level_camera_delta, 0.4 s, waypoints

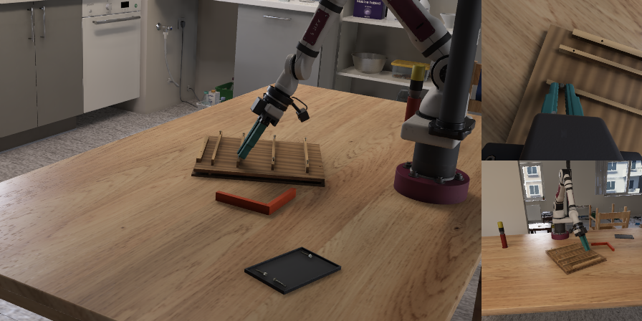R 38 516 1565, -48 87 -9, -18 0 98, 10. Camera 567, 2 32 95, 100 -6 0

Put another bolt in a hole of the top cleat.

R505487497498500500500
